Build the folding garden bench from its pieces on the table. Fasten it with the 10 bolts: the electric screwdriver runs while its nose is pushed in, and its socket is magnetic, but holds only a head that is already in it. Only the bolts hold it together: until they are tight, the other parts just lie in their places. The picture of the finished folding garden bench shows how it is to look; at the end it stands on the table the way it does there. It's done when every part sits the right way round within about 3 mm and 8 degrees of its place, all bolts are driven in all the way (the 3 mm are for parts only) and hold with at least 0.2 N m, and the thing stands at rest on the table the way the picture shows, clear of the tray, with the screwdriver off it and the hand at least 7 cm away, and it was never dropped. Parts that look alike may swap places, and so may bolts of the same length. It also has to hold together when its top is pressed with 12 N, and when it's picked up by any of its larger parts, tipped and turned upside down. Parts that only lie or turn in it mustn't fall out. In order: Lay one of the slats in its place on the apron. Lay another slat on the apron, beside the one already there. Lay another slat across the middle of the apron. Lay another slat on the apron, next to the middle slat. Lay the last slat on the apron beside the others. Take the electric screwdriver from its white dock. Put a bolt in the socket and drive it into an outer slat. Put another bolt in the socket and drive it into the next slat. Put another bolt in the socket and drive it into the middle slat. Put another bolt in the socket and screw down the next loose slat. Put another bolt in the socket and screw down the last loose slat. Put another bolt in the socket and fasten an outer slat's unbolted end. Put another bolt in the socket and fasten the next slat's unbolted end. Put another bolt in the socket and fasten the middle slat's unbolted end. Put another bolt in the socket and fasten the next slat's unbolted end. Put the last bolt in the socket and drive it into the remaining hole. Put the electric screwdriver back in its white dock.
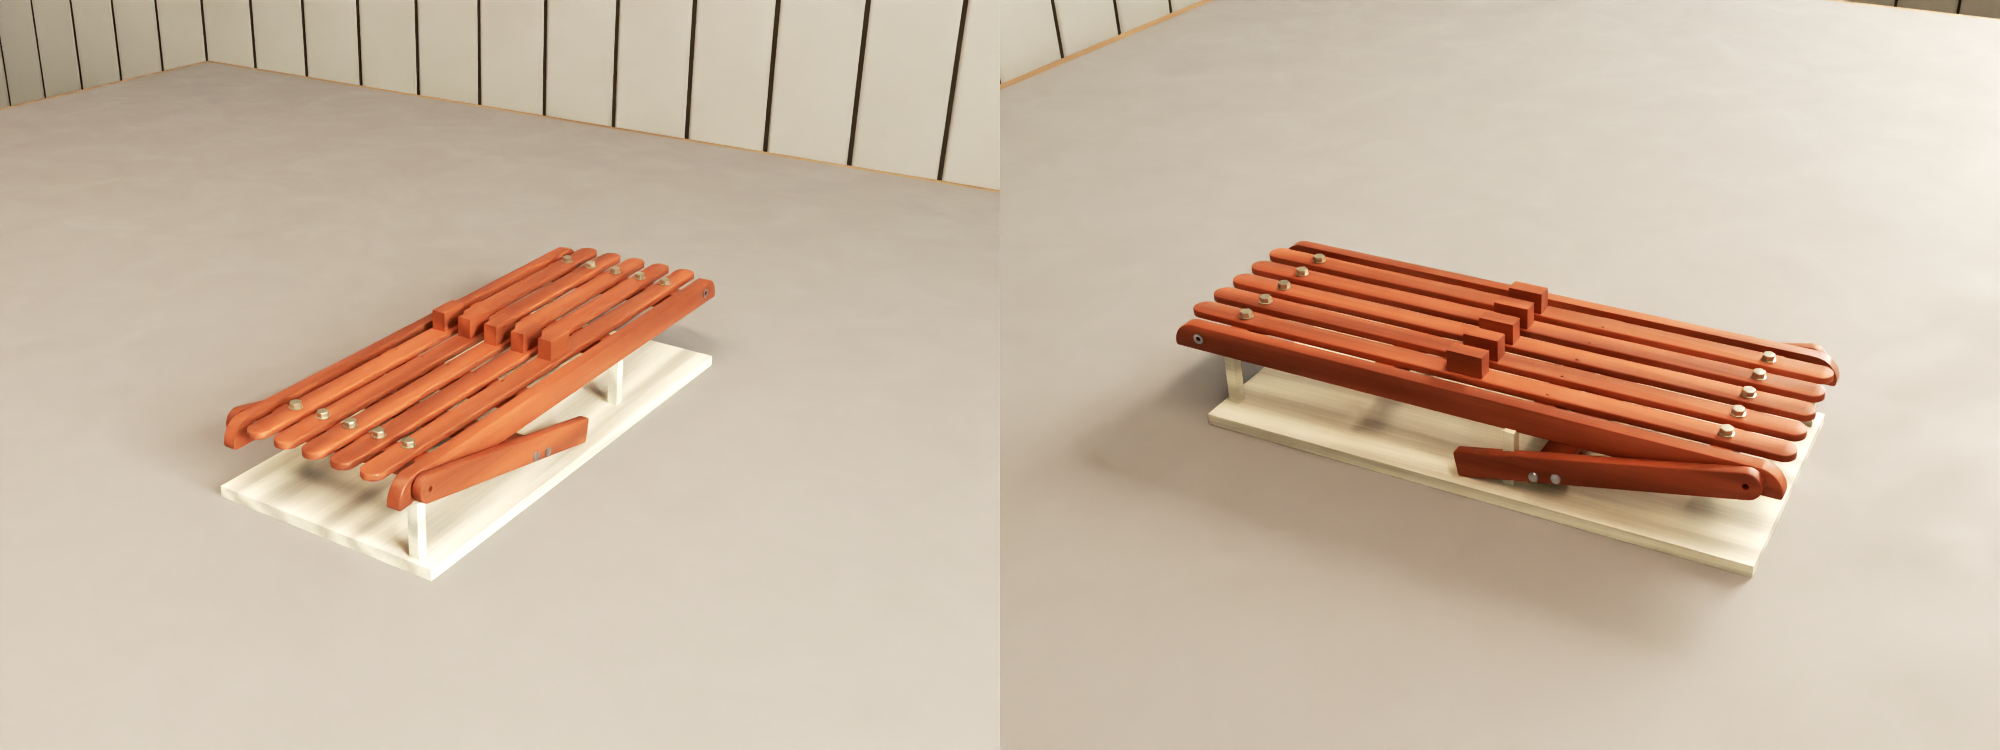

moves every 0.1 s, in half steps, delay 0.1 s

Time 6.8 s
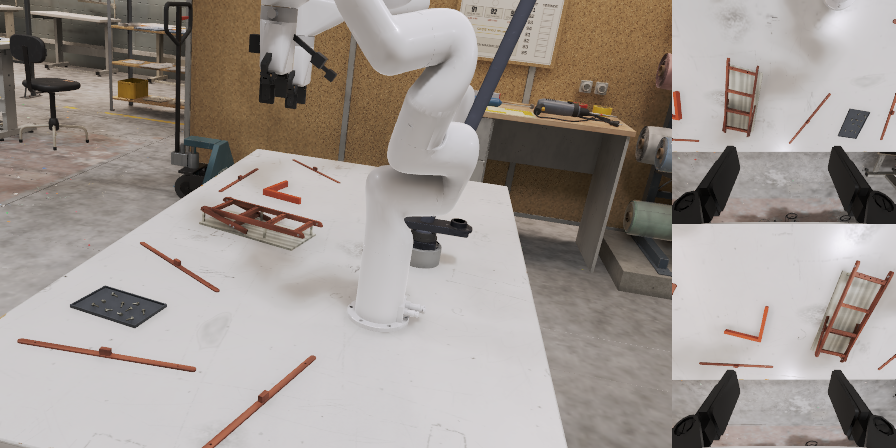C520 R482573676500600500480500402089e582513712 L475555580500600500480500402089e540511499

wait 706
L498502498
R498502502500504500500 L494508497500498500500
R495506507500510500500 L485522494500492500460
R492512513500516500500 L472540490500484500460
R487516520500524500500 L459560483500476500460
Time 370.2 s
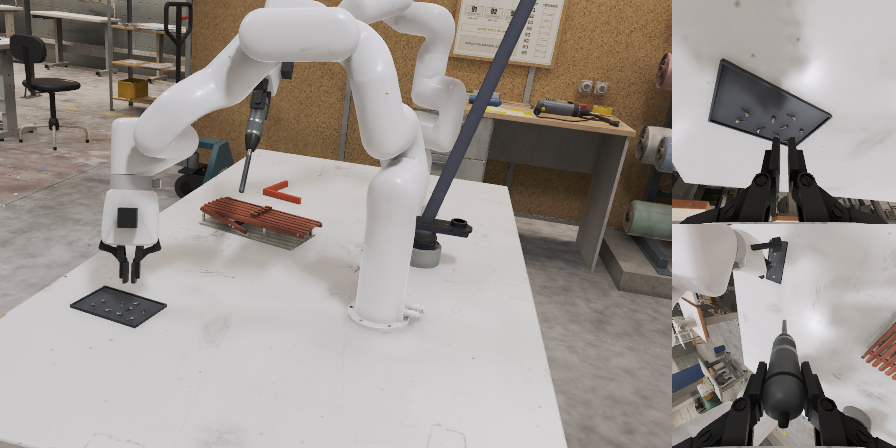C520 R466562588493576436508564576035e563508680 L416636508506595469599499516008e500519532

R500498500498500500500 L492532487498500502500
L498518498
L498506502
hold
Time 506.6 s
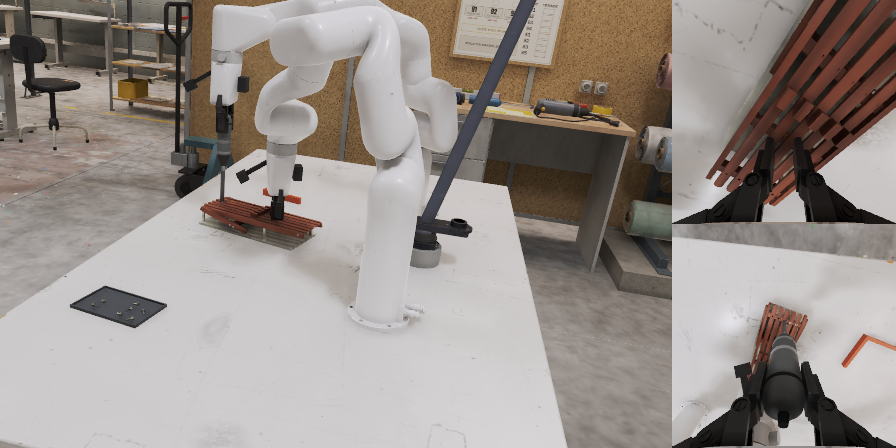C520 R439585640501600499511501599035e542515669 L479633620500600500481500598020e513514539

L483452478500484500500
L473456463500476498490
L463462449501470496500
R500496500 L455470435501464496500
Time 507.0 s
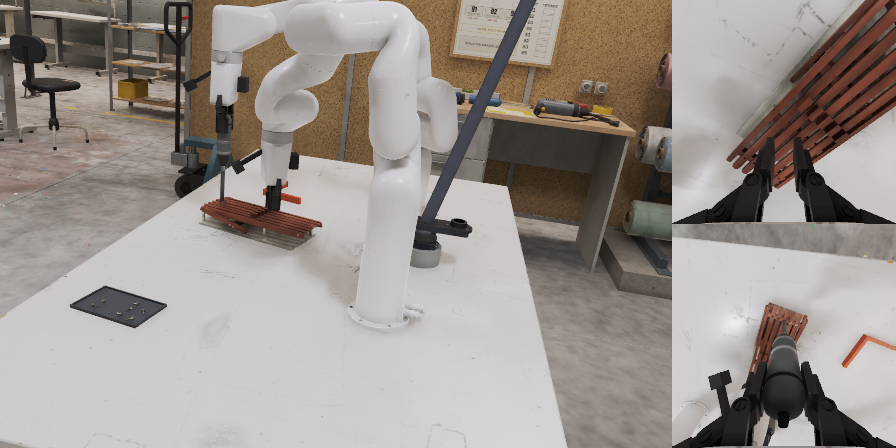C520 R439585640501600499511501599035e542515669 L472622611502600501462500593017e523510535

R500492500 L452480430501462496500
R500482500 L452488430501464496500
R502468498496500501500 L447490424501462496500
R507452489492500501500 L449494424501462496500
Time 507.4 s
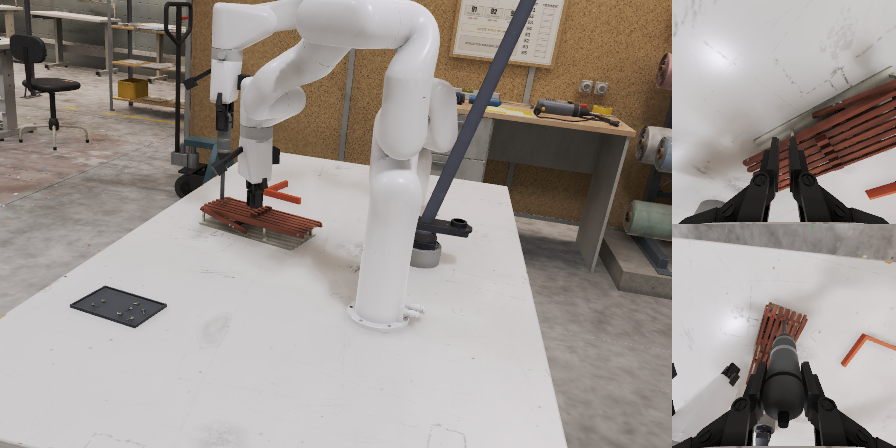C520 R440580640500600497511503599035e542515670 L462620596504600503438500579010e529508533

R515440474486500502500 L448496426503462495500
R526432456478500503500 L448498428504464497500
R538434440472500504500 L447500424502462498500
R547438427468500504500 L450500426502462498500
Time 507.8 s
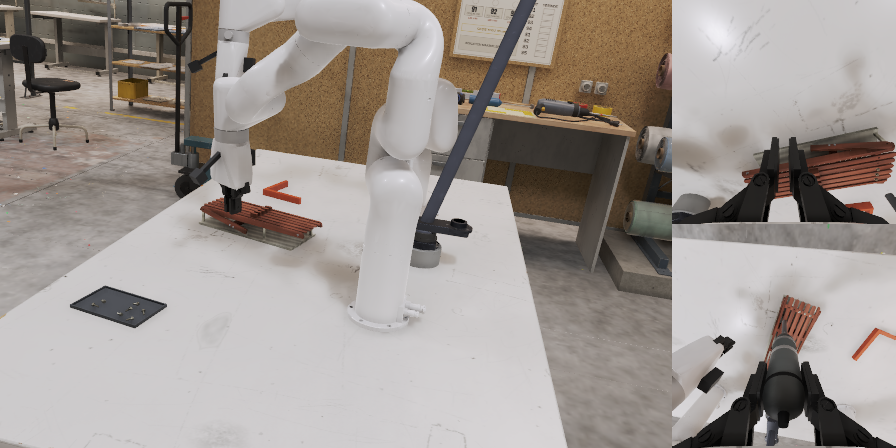C520 R445569632498599484511516598035e548512673 L452619582505600506421500562010e530508531

R553450416466500503500 L450502426504462497500
R555458414464500503500 L450504426504462497500
R553466412466500503500 L448504426504464497500
R552474408466500505500 L448506426504464499500
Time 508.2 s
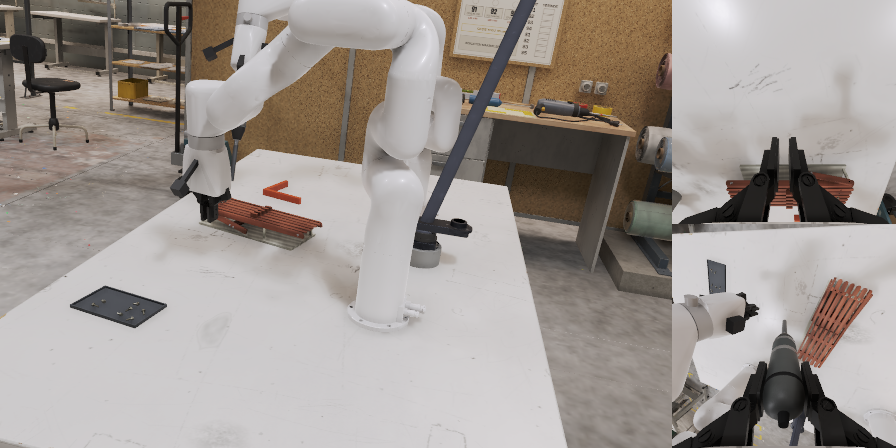C520 R456560614496592460510540591035e557509678 L442620567505599510408501538010e526508528

R550484406466500505500 L448506426504462499500
R541496414468500504500 L452510430504464499500
R534510421472500502500 L450512428504462499500
R524516436478500503500 L450514428504462499500
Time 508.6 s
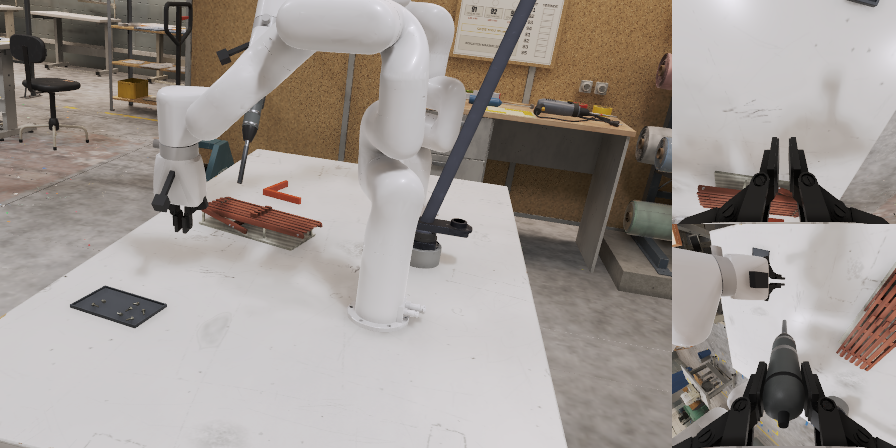C520 R466559593494579439509561579035e563508681 L429622550502599515400501508010e520510525

R512516458486500502500 L448512428504462501500
R503512477492500501500 L448514426504462501500
R499508490 L450516428504464501500
R499504496 L450520428504464501500e463516469
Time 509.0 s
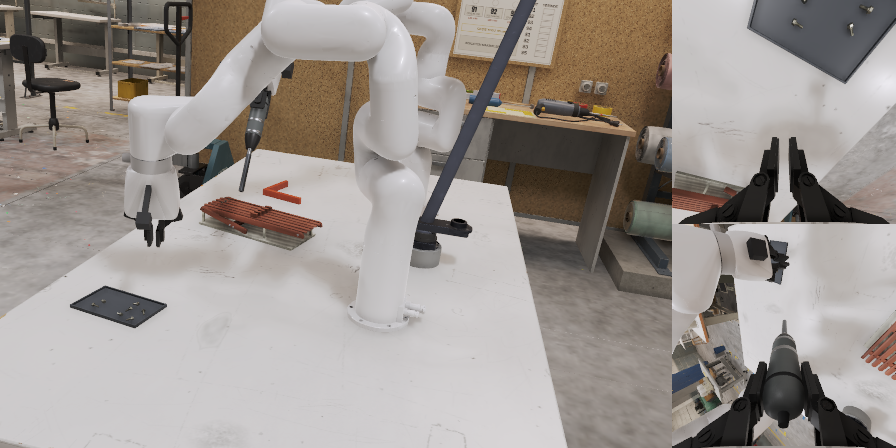C520 R466562589493576436508564576035e563508680 L420625536498598517401500484010e513512520

R500500498498500500500 L448520428504462501500
L453526434504464501500
L453532436502464502500
L459540439502466502500
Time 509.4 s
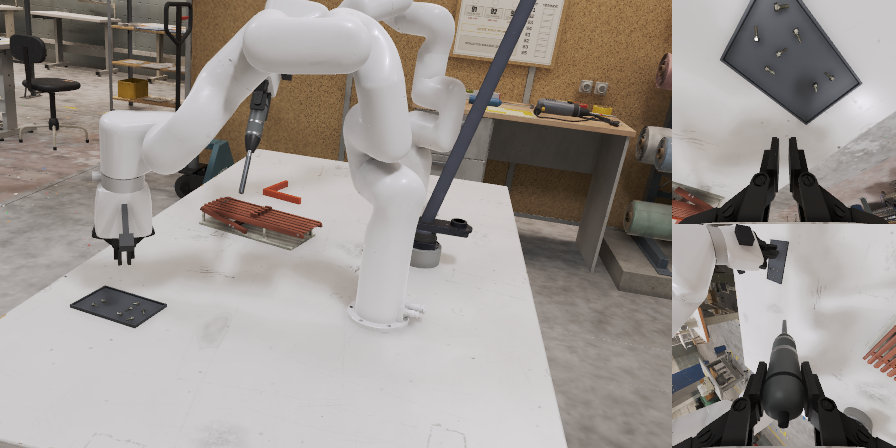C520 R466562588493576435508565576035e563508680 L408632520491598518411501455010e505516514

L468544454503470504500
L478540469503478504500
L487536482502486502500
L493524491500494502500
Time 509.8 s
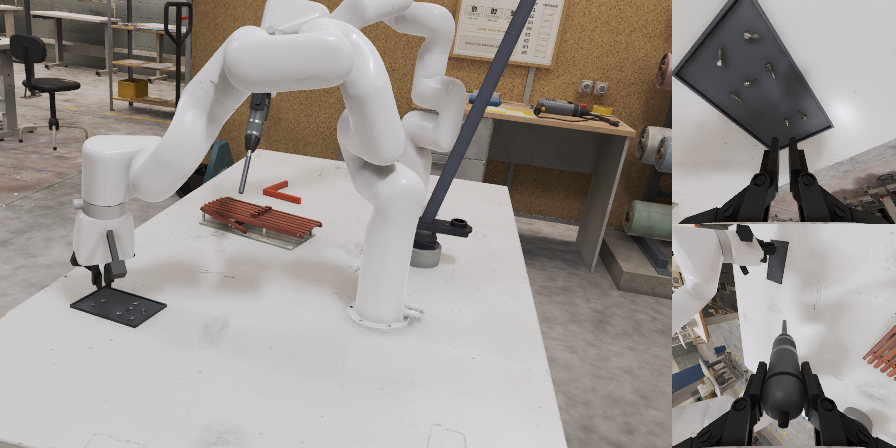C520 R466562588493576436508565576035e563508680 L404640514488597519418501443010e498521511

L498516498
L500508502
hold
hold
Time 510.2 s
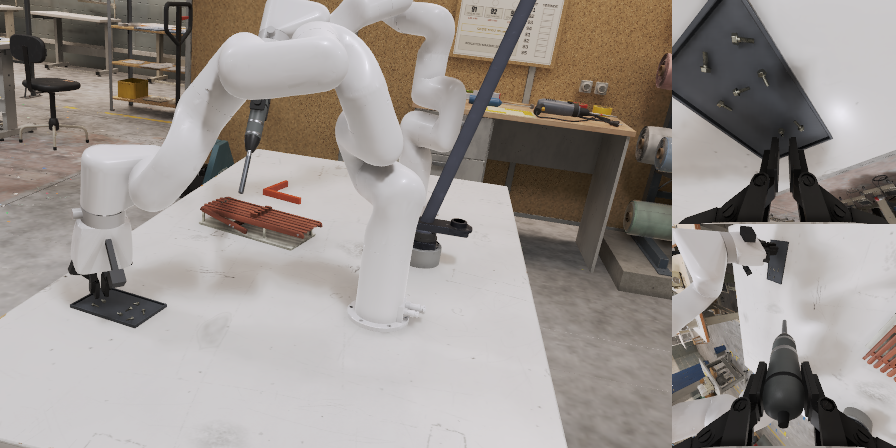C520 R466562588493576436508565576035e563508680 L404641514487597519418500443010e497522510

hold
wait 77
L500500502500504500500
L500500502500506500500
L501500504500508500500
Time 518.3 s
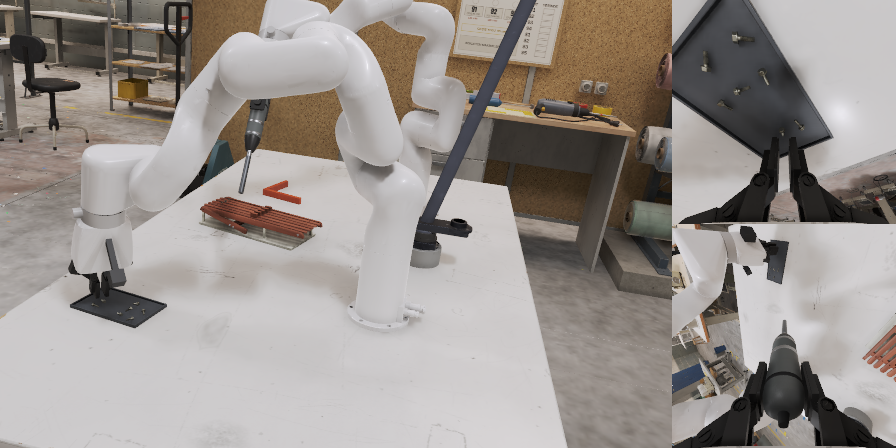C520 R466562588493576436508565576035e563508680 L404641514488597519417500445010e497522510

L501502504500506500500
hold
L500504500
L500506500
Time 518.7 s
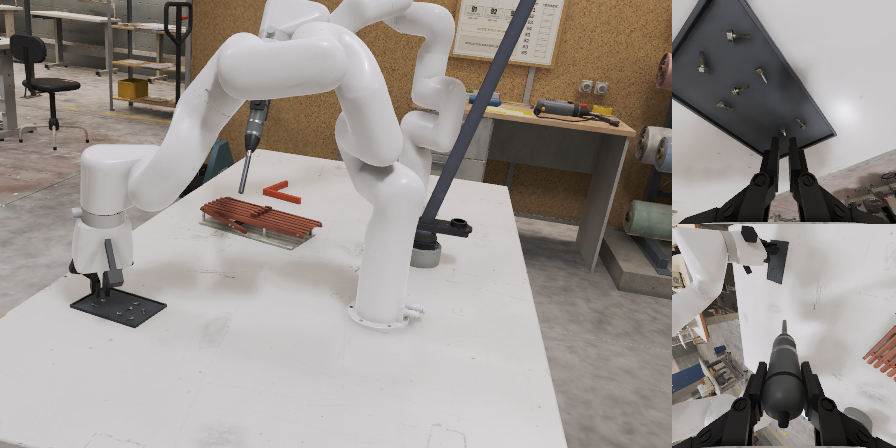C520 R466562588493576436508565576035e563508680 L404642515488597519415500447010e496522510

L500508500
L500508500
L500506500
L502506500
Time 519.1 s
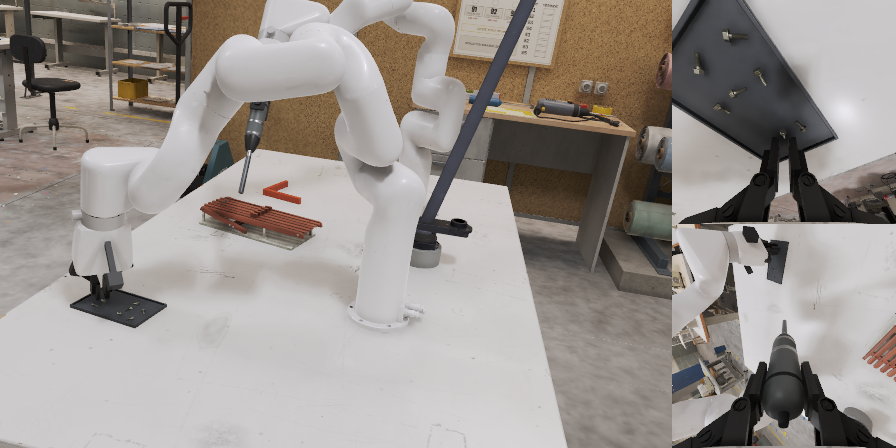C520 R466562588493576436508565576035e563508680 L404643515488597519415500447010e496523510

L500504500
hold
L500502500
hold
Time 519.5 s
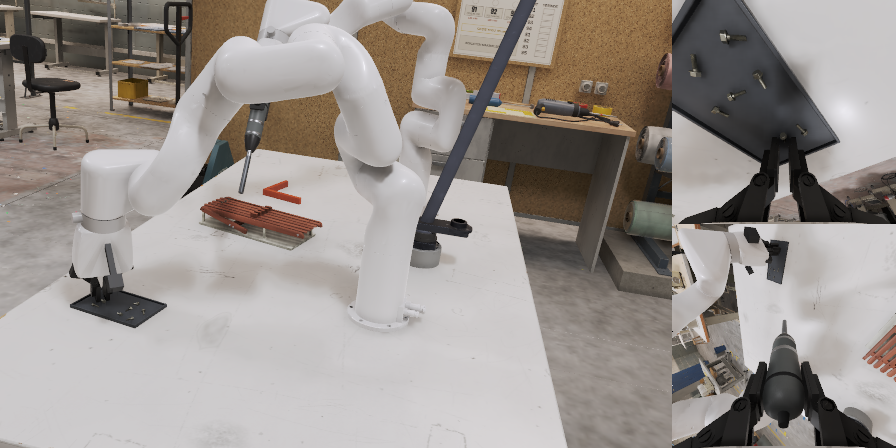C520 R466562588493576436508565576035e563508680 L404644515488597519415500447010e495523510

hold
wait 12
L500502500500500500495
L500502500500500500495
L500502500500500500495
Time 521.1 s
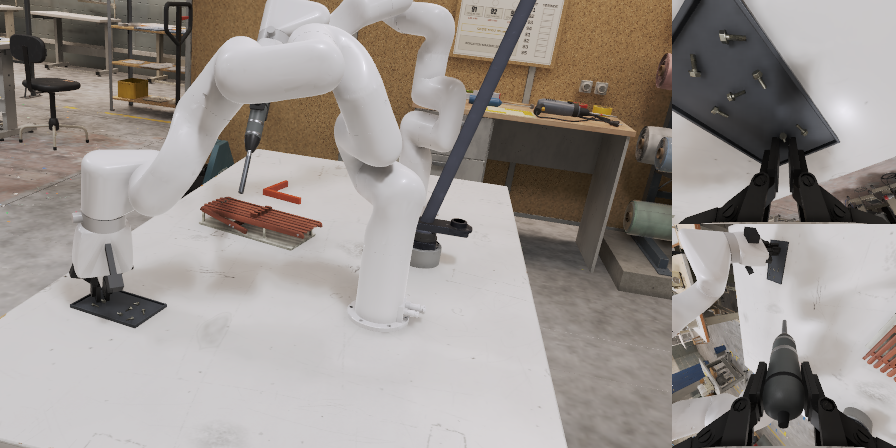C520 R466562588493576436508565576035e563508680 L404644515488597519415500447002e495523510

L500496498
L500500500
L498502500500500500500
L498502500
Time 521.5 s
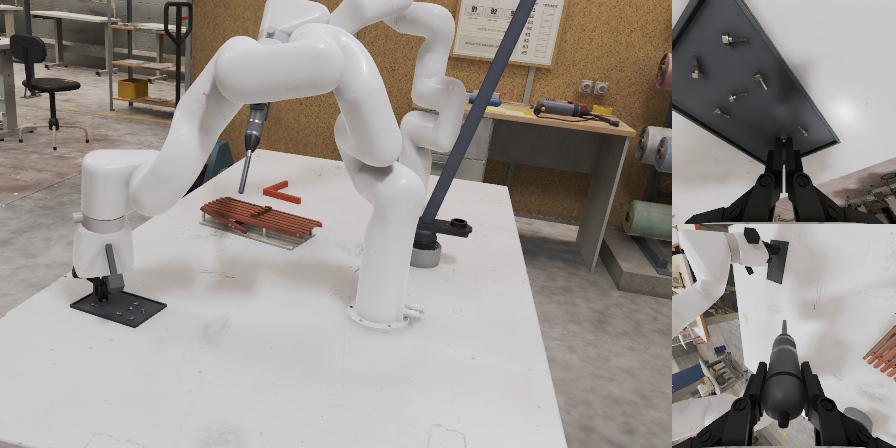C520 R466562588493576436508565576035e563508680 L405644515488597519415500447002e495523510

L498500500
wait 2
L498496500
L498492500
L498488500
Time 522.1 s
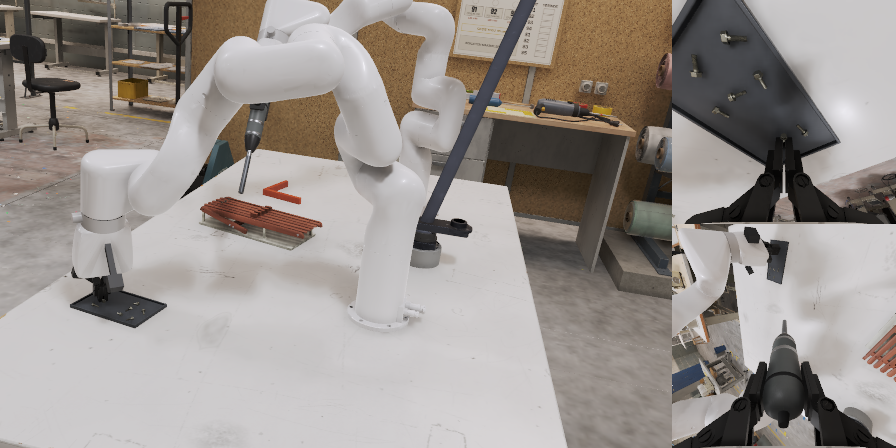C520 R466562588493576436508565576035e563508680 L404643515488597519415500447002e496523510

L500486500
L502488500
L500490500
L500494500
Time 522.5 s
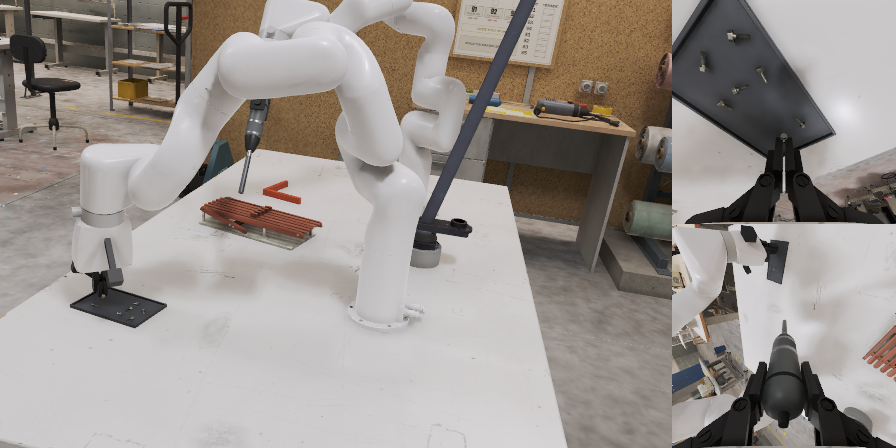C520 R466562588493576436508565576035e563508680 L404641515488597519415500447002e497522511

hold
hold
hold
hold
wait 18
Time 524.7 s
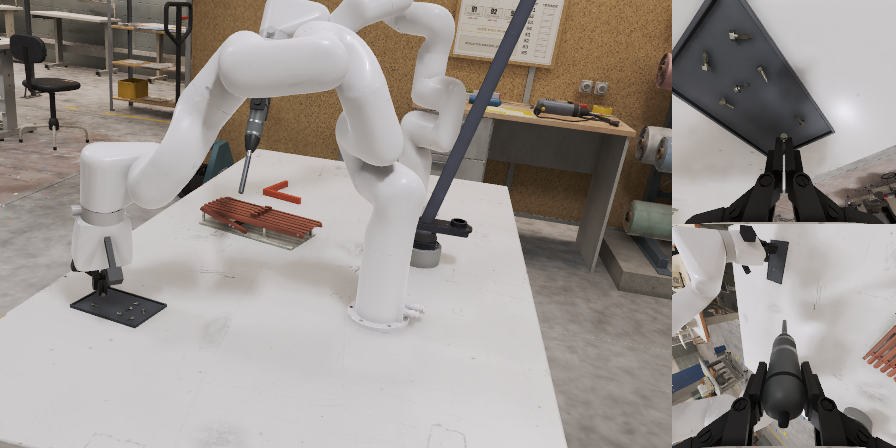C520 R466562588493576436508565576035e563508680 L404640515488597519415500447002e497522511

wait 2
L500496500500502500500
L502490500500504500500
L502482500498510500500
L504480501496516499500
L504478501494526499500
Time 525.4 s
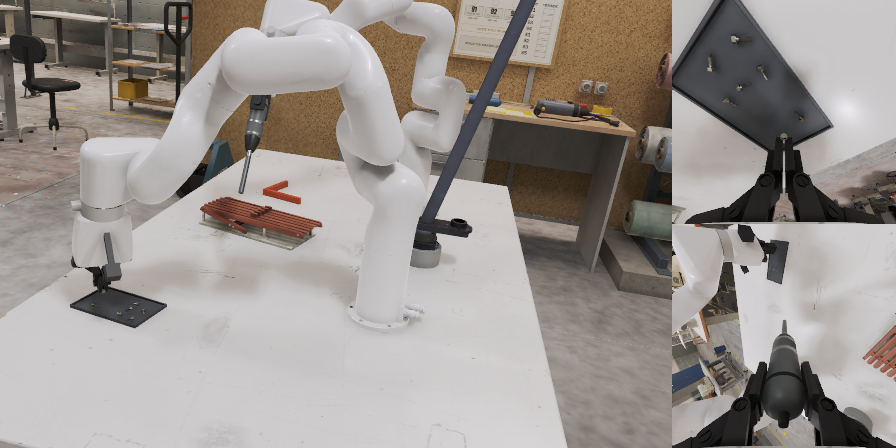C520 R466562588493576436508565576035e563508680 L405638515490598518412500453002e498521511

L506476503492532499500
L510478503492536499500
L513482506492538499500
L517484504492536499500e514492498
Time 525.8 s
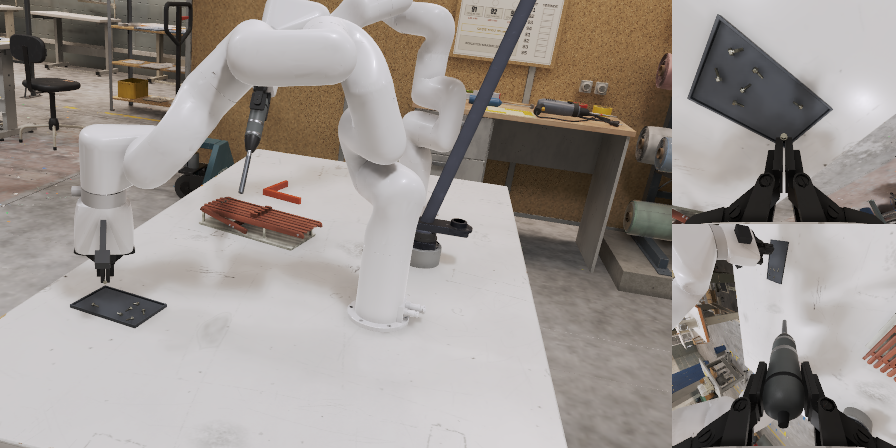C520 R466562588493576436508565576035e563508680 L407633515494599515403498477002e501519512

L519486506492536499500
L519486506492538499500
L517486508492538501500
L521488507490538501500
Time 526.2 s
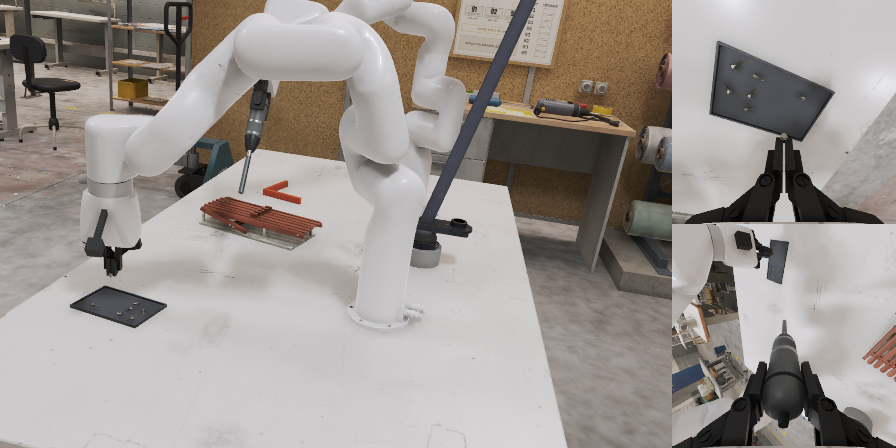C520 R466562588493576436508565576035e563508680 L411630517497600510400497504002e504517513

L523490507492538503500
L519488509493538505500
L521490505492538503500
L519490509492538503500
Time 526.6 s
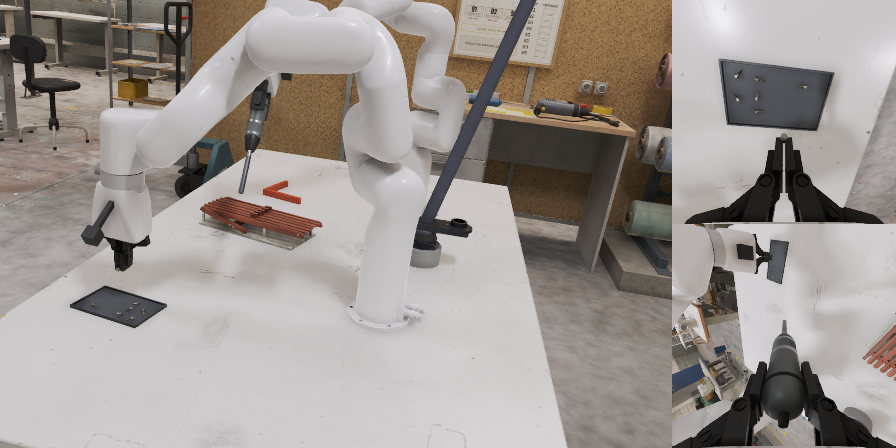C520 R466562588493576436508565576035e563508680 L416627518497600504407495536002e509514515

L519490507493538505500
L521494507495536505500
L521492507495538507500
L521492507495538507500
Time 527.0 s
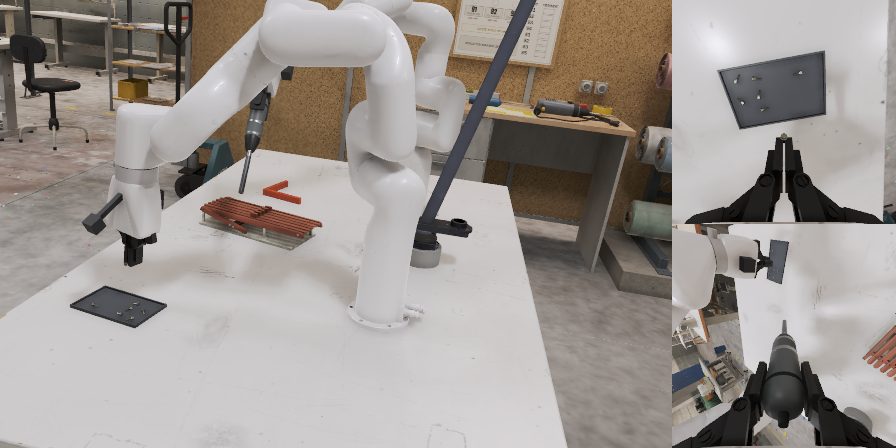C520 R466562588493576436508565576035e563508680 L420626520493600501420494560002e514512518

L519492507495536507500
L519494509495536507500
L519494509495536507500
L519494509497538508500
